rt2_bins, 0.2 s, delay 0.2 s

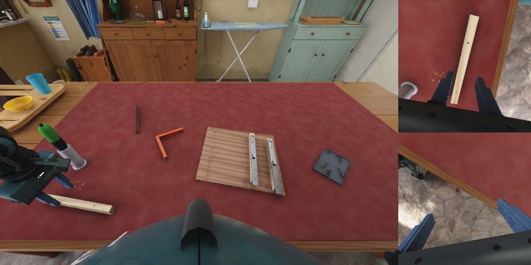R 171 -490 91, 2 -2 -100, 70 -72 3, 110. L 292 380 105, 0 0 -100, -99 16 0, 38. Base. Head 0 45. Camera 111 0 524, 71 0 -71, 0 -100 0

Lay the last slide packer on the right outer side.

0 128 128 128 128 128 128 0 129 129 114 128 128 128 166 128 128 128 128 128
